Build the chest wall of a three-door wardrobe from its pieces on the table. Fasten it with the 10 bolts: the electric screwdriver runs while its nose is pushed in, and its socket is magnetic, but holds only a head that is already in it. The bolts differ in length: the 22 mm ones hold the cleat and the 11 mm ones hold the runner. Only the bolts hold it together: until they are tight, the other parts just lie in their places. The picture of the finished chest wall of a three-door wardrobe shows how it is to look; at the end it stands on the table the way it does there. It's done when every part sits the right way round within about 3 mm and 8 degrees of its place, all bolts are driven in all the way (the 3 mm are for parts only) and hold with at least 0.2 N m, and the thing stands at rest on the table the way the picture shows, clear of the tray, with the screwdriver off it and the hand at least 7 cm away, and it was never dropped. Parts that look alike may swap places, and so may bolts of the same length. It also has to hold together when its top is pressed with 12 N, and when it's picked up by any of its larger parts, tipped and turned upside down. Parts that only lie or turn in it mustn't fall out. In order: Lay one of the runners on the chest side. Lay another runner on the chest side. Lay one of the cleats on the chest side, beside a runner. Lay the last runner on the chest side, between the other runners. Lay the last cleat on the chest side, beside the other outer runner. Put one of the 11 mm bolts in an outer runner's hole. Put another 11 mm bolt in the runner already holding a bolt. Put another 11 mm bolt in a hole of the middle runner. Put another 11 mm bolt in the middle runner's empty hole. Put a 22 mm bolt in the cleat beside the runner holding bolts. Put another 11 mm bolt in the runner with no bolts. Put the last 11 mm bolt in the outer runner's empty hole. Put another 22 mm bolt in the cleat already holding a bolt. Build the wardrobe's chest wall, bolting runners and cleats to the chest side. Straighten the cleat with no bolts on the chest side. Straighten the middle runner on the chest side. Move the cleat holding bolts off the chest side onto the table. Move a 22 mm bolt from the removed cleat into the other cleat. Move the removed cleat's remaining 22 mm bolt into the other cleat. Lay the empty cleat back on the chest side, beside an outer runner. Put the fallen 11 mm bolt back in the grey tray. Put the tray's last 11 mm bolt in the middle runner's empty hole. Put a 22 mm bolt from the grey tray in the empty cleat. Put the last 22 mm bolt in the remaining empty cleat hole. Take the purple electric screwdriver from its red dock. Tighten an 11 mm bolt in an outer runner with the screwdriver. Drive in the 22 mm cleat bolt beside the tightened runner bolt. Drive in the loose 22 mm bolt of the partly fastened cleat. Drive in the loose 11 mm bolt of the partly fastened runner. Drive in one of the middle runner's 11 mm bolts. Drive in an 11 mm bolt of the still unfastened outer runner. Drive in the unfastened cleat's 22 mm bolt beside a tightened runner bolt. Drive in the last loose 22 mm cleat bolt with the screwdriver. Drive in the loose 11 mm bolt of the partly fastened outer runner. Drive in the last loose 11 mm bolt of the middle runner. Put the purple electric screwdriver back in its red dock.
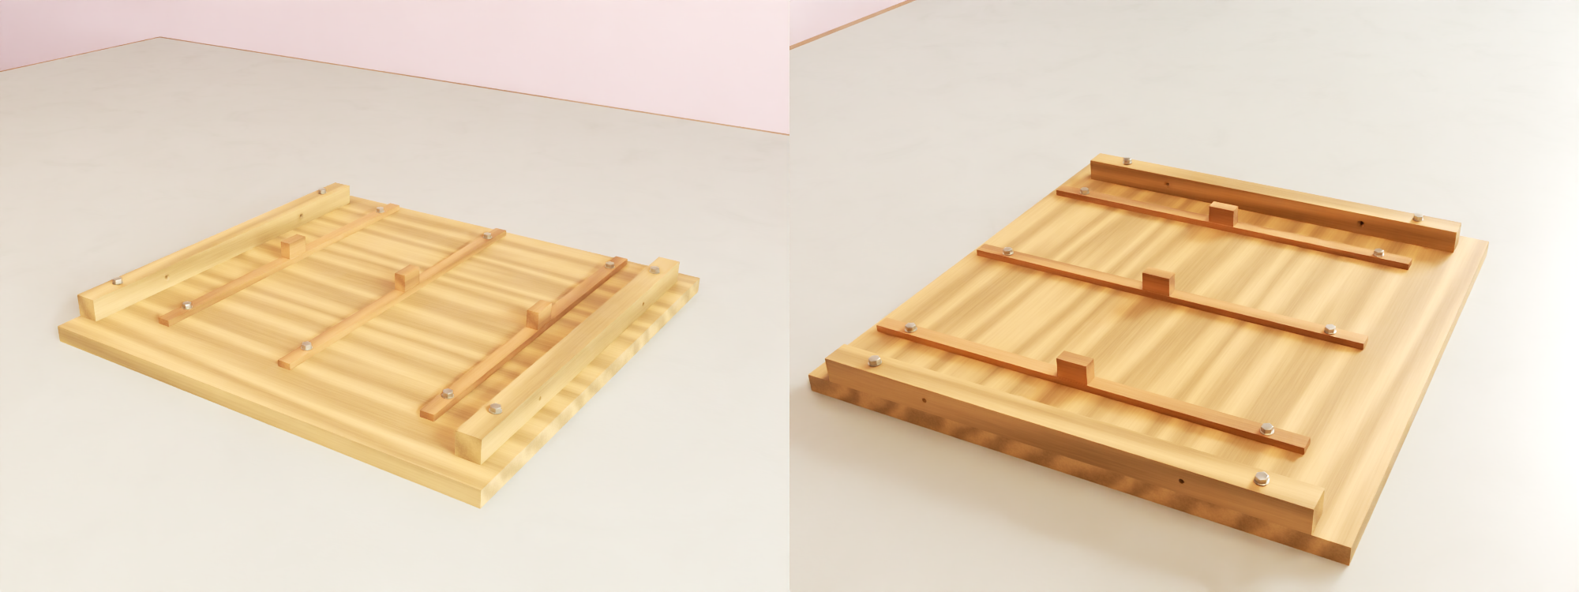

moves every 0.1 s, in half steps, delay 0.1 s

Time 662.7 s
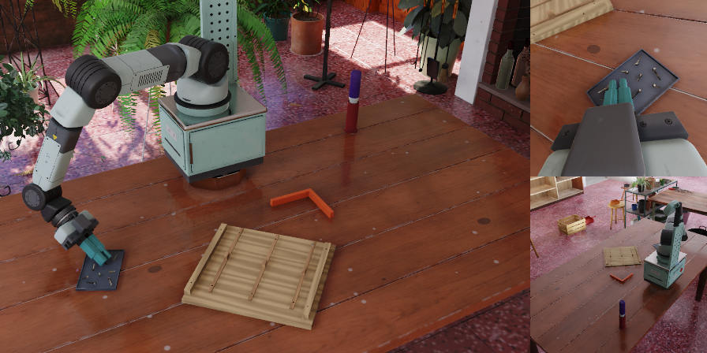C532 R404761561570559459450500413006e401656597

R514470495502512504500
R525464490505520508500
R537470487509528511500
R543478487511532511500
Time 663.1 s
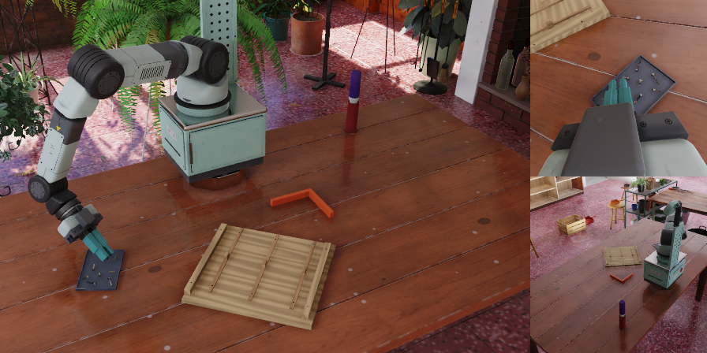C532 R407756560565561455443500418006e404648596

R549484487511534511500
R547488487511534511500
R545492487513534511500
R543494487513534509500
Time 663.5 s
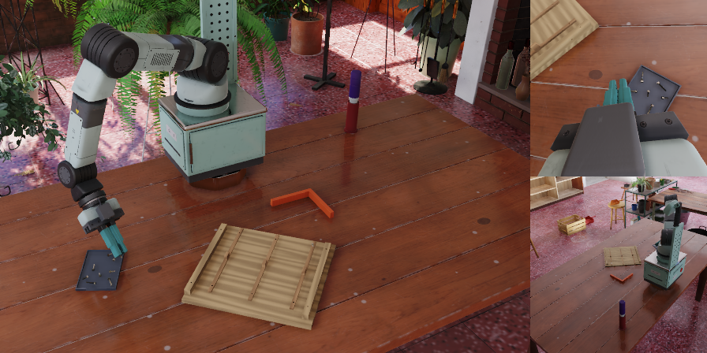C532 R416753557547570446425500434006e415635595

R545492487515534509500
R547490487515536509500
R547492489515536507500
R547494491514534505500
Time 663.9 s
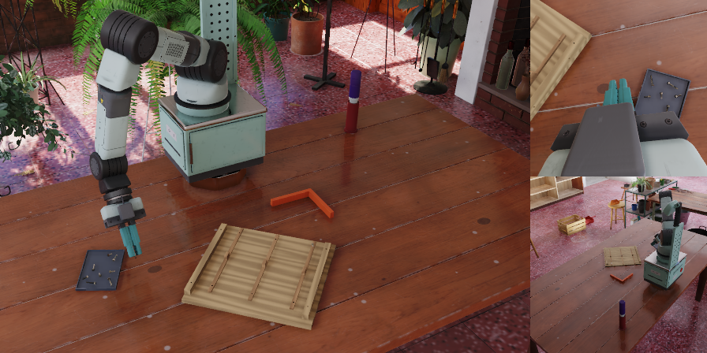C532 R426751554528578444411500455006e428626593

R543494489514534505500
R547494487516534505500
R549498487516536505500
R549498487516536503500
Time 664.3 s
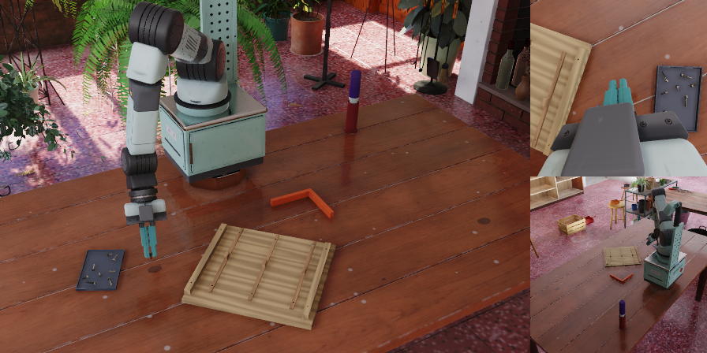C532 R435750552512585448402500478006e443620592

R547498487516534501500
R547494485516534501500
R545496483516534499500
R545498483516534499500
